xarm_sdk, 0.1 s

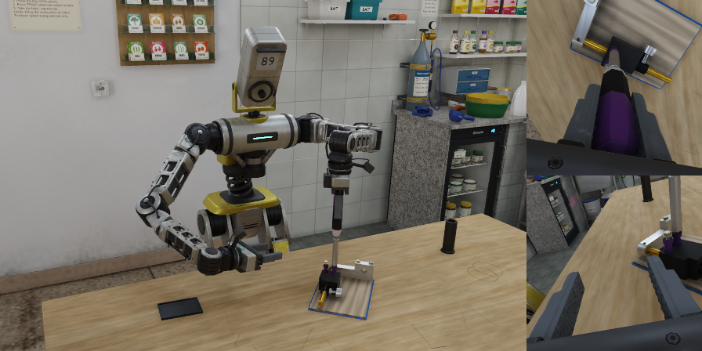R 437 -132 121, -15 98 -13, 99 15 -1, 60. L 515 43 245, 0 0 -100, 85 -52 0, 27. Base. Camera 1633 -760 779, -85 43 -30, 45 90 1
right.set_servo_cartesian([436.9, -131.5, 121.0, -175.9, -82.5, 94.8])
right.set_gripper_position(465)
left.set_servo_cartesian([515.2, 42.8, 244.6, 179.9, -0.1, 58.7])
left.set_gripper_position(210)
base.move(0.0, 0.0, 0.0)

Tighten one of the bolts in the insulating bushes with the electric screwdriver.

right.set_servo_cartesian([437.2, -131.4, 120.5, -175.6, -82.5, 94.5])
left.set_servo_cartesian([515.9, 43.5, 239.9, 180.1, -0.2, 58.7])
left.set_gripper_position(0)
